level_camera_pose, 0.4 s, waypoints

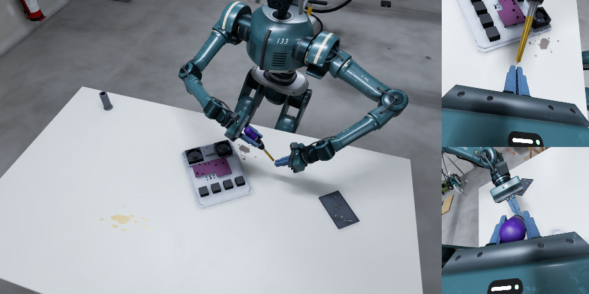R 142 924 768, 82 45 -35, -46 15 -88, 32. L 239 1040 740, -69 69 22, 30 0 95, 2. Base. Camera 1136, 0 78 62, 100 0 0
R536731442582545465454515412032 L560760435431569522530500595002 B500500500

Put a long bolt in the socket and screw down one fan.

R536730442582545464455513412000 L560759435430569521529500596000
